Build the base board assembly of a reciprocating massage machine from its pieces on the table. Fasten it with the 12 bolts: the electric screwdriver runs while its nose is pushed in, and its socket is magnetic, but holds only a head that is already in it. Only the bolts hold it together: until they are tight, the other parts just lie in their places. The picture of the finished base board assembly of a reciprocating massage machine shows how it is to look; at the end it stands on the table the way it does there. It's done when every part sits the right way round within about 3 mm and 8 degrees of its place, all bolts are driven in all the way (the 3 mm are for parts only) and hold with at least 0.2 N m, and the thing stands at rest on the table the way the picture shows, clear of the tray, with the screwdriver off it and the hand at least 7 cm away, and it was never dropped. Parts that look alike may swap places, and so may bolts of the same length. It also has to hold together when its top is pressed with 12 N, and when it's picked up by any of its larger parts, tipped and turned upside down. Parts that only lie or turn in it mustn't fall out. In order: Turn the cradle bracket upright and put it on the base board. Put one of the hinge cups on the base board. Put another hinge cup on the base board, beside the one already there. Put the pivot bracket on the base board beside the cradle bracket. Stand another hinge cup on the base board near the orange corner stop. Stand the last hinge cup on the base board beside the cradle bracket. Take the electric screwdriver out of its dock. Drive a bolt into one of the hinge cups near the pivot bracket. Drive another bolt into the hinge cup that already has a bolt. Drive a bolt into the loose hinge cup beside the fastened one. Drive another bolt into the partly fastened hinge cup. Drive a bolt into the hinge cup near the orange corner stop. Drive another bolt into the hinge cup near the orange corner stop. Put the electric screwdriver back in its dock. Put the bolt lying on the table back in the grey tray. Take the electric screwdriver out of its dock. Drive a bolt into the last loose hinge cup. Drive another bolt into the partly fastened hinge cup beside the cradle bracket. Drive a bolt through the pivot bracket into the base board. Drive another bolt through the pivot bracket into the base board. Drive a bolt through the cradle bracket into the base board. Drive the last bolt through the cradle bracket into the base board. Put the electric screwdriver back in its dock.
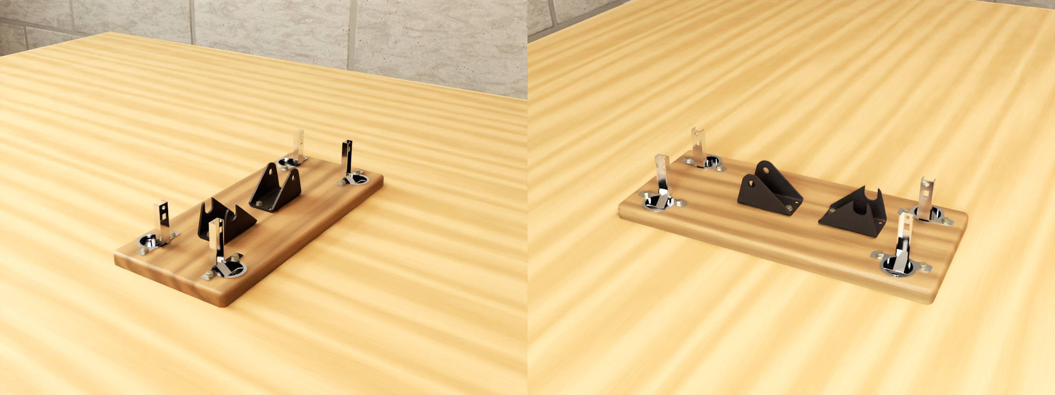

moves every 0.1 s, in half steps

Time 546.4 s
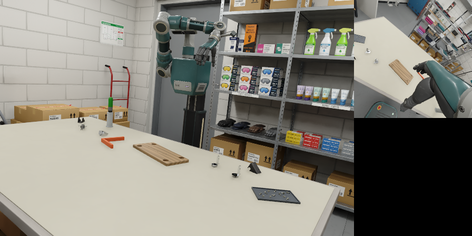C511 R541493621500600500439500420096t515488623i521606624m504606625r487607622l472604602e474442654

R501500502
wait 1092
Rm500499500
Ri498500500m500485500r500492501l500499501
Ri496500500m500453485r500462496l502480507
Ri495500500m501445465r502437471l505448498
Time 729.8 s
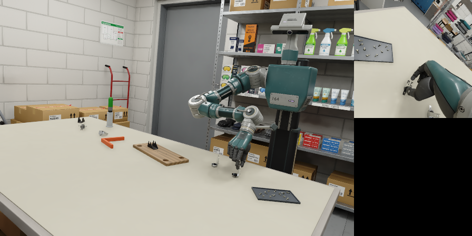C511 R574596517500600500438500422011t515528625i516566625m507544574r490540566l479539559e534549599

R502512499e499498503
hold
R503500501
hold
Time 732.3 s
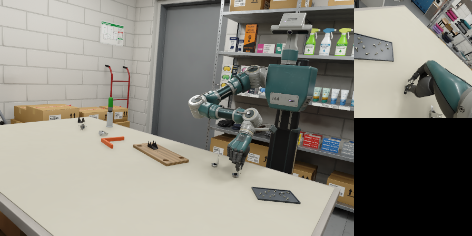C511 R574598517500600500438500422000t515538624i516560625m507544569r490540561l479539555e534549600

Rm500500497r500500497l500501498
Rm500500497r500501498l500500498
Rm500500497l500501498
Rt501508498r499501499
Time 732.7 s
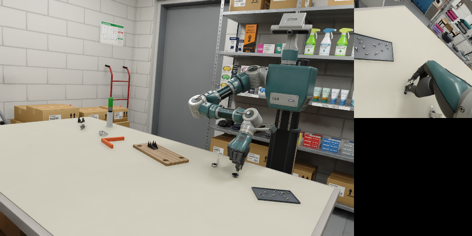C511 R574598517500600500438500422000t515537624i516560625m507544566r491541559l479540553e534549600

Rm500500498r499501499l500501499
hold
Rr500501499
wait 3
R502494499
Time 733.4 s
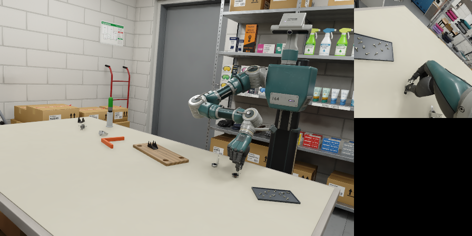C511 R574598517500600500438500422000t515538625i516560625m507544564r490542557l479541552e534549600

R503484501
R503468501
R503450501
R498438501500498500500
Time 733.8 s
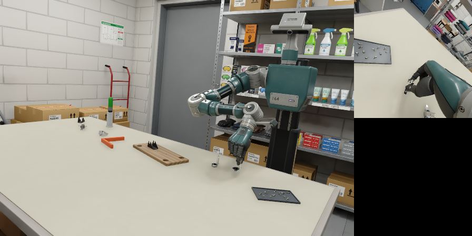C511 R573591517500600500438500422000t515538625i516560625m507544564r490542557l479541552e533547599

R493436503500496500500e480466500
R478448509501488497500
R455468517500474496500
R434486524499464494500
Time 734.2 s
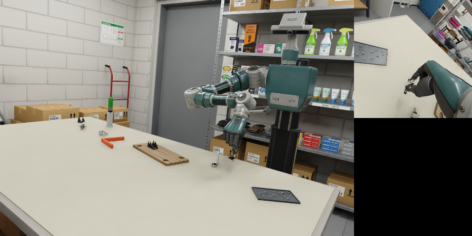C511 R566580520502600501450502414000t515538625i516560625m507544564r490542557l479541552e528539605

R421494529499460494500
R417498531499456494500
R417498529499454492500
R415498530499454492500
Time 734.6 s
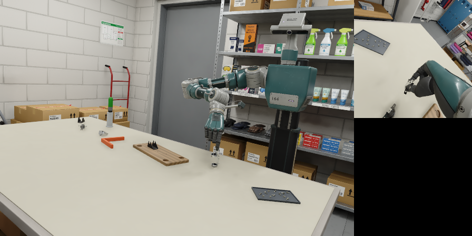C511 R548580526507600502481504402000t515538625i516560625m507544564r490542557l479541552e523528626

R415498530499456492500
R415498530499456492500
R413498530499456492500
R413498530499456492500
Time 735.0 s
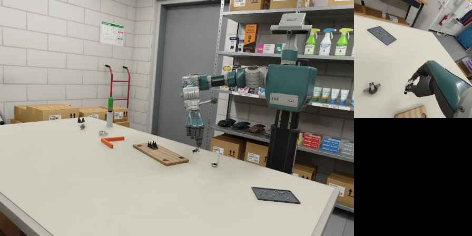C511 R528580533512599505514504401000t515538625i516560625m507544564r490542557l479541552e523522635

R417498531499454494500
R418498528499454494500
R418500528499454492500e494508455
R425504528499456494500
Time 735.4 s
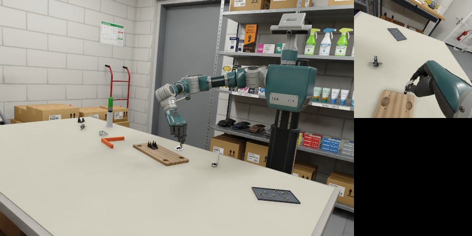C511 R510580539515598509546501411000t515538625i516560625m507544564r490542557l479541552e522524630

R434512524500462496500
R451526518500474496500t502507498
R471538513501486497500
R486542508
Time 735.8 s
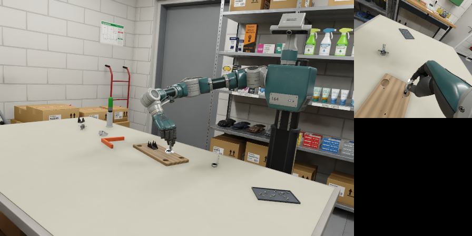C511 R500587543517598512560499420000t516538625i516560625m507544564r490542557l479541552e522527619

R495534504501498502500t501507498
R499522503
Rt500507498
hold
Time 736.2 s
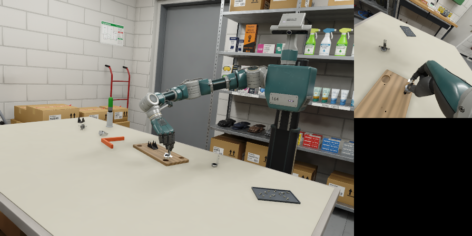C511 R499591543517598512561499420000t516538625i516560625m507544564r490542557l479541552e523529617

hold
hold
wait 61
Ri501492498
hold
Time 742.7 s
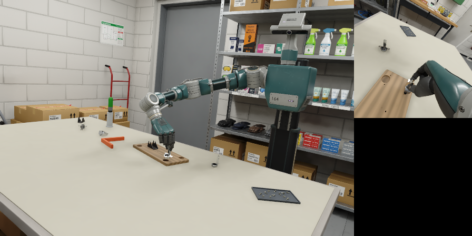C511 R499591543516598512561500420000t515538625i516560625m507544564r490542557l479541552e523529617

hold
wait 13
R500500500
R496504500499500494500
R494508501498500490500
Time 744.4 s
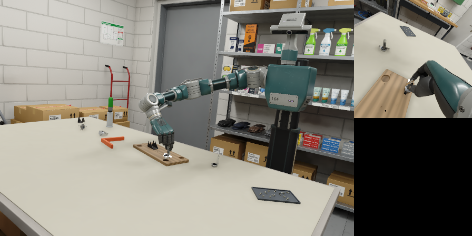C511 R498591543518598512561498420000t515537625i516559626m507544564r490542557l479541552e523530616

R496510500499500492500
R498510501499500494500
R500508500
R503506501
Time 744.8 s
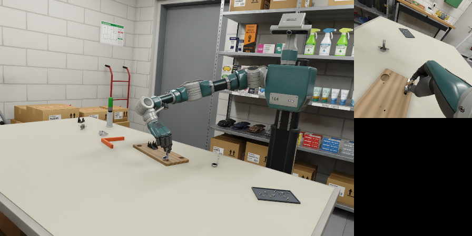C511 R497594543523597511560494420000t515537625i516559626m507544564r490542557l479541552e524531611

R502504499
R500502500499500503500
R502500499498500505500
R505500502493500509500
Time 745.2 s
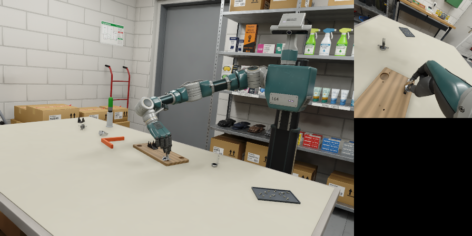C511 R497595543522597510560495421000t515537625i516559626m507544564r490542557l479541552e524532611

R509500507488500514500
R513502510485500517500
R515504509486500519500e500492556
R512504508487500516500
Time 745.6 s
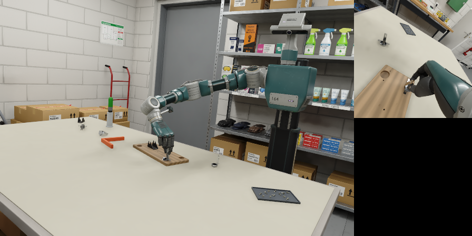C511 R498596544510600501561495421000t515537625i516559626m507544564r490542557l479541552e524531623

R509504507488500514500
R509506505491500510500
R506504504
R504502500
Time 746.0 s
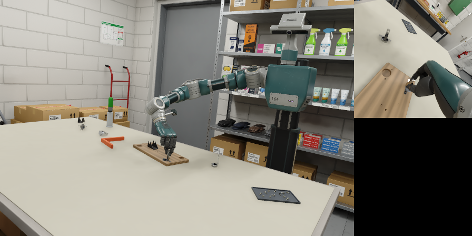C511 R499597545502600495562495422000t515538624i516558625m507544564r490542557l479541552e524530629

Rt500507498
hold
R503500501
hold
Ri501494498
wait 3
Rt501506498
hold
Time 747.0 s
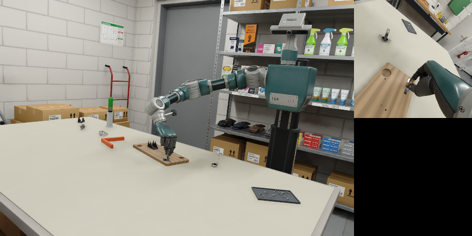C511 R499597545503600495562494422000t515540624i516557625m507544564r490542557l479541552e524530629

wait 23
Rt502505498
hold
hold
Ri501495498
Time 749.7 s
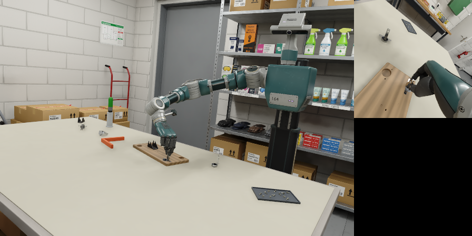C511 R499597545503600495562494422000t516540624i516556625m507544564r490542557l479541552e524530629

Rt501506499
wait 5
Rt500505498
hold
hold
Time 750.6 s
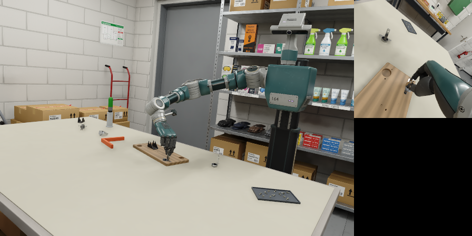C511 R499597545503600495562495422000t516540624i516557625m507544564r490542557l479541552e524530629

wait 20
Rt501505498
hold
hold
hold
hold
hold
hold
hold
hold
hold
hold
hold
hold
Rt500504499i500496499
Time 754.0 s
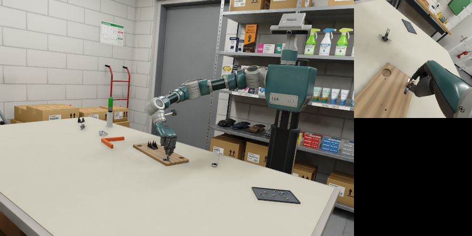C511 R499597545503600495562495422000t516540624i516557624m507544564r490542557l479541552e524530629

Rt500501500i500499500
Rt500499500i500501500
Rt500499500i500501500
R503494501t500501500i500499500
R503486501t501500500i500500499
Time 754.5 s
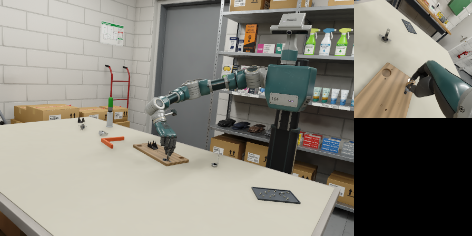C511 R499597545503600495562495422000t515538624i516558625m507544564r490542557l479541552e524530629

R504474498t501496500i500504500
R504462498t500491500i499508500m500499504r500499504l500499503
R504456500t499491500i499508501m500500506r500499505l500499505
R503462503t499494500i499504500m500500506r500498506l500498505
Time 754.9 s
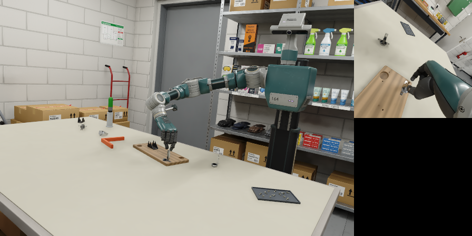C511 R499590545502600495562495421007t516531624i515565625m507544567r490541560l479540555e524528631

R503474501i500499500m499500506r500499505l500499504
Ri500498500
Rr500500502l500500502
R504498500m500500502
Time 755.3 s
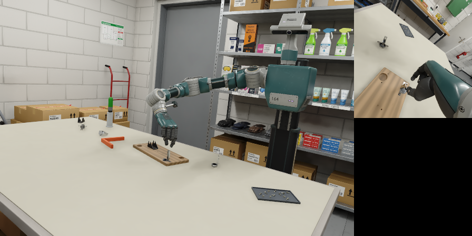C511 R499587545502600495562495421010t515529624i515564625m506543573r490540565l479539559e523527631

hold
hold
hold
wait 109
Re505520496
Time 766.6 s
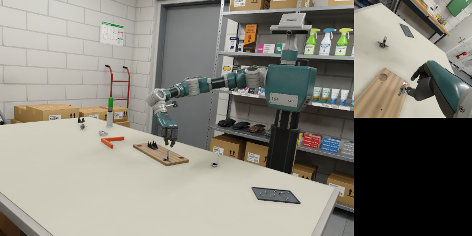C511 R499587545502600495562495422010t515529624i515564625m506543574r490540566l479539560e523527631

Re510534493
Re512538493
Re511538491
Re513540490
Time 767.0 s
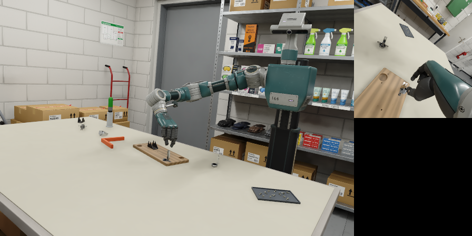C511 R499587545503600495562494422010t515529624i515564625m506543574r490540566l479539560e526534631

Re512538488
Re513538486
Re516540482
Re517540480
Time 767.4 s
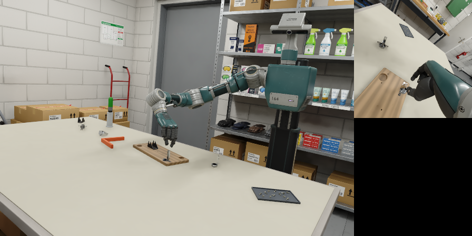C511 R499587545503600495562494421010t515529624i515564625m506543574r490540566l479539560e529543628

Re518538477
Re514528481
hold
hold
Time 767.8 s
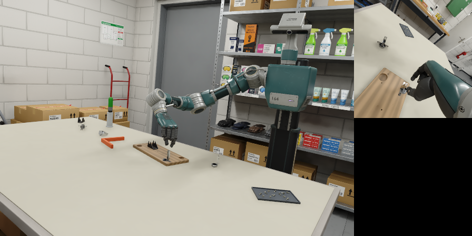C511 R499587545503600495562494421010t515529624i515564625m506543574r490540566l479539560e532549625

hold
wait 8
R506498498 B500499500
R507498497 B500497500
R509500496 B500495500
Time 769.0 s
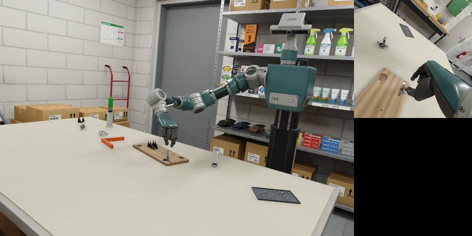C511 R500587544502600495562495421010t515529624i515564625m506543574r490540566l479539560e532548626

R511500495 B500494500
R514498492 B500493500
R515498489 B500493500
R517498489 B500491500
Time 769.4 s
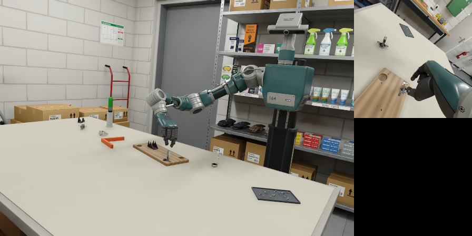C511 R500587544503600495562495421010t515529624i515564625m506543574r490540566l479539560e530549627

R519498488 B500490500
R519498488 B500489500
R521500487 B500488500
R524498485 B500487500
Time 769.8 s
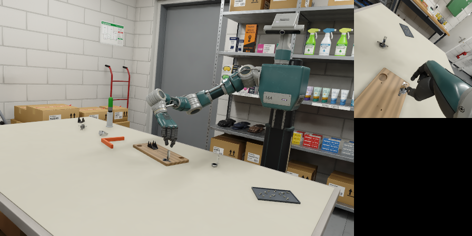C511 R499587544502600495562495421010t515529624i515564625m506543574r490540566l479539560e527550629

R526498485 B500486500
R527498482 B500486500
R527498482 B500485500
R529498481 B500484500
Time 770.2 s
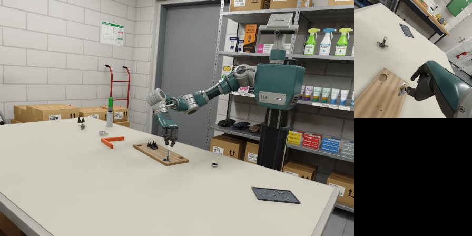C511 R500586544502600495562495421010t515529624i515564625m506543574r490540566l479539560e522552632

R529500481 B500484500
R528500479 B500484500
R530498479 B500483499
R529498481 B500483500
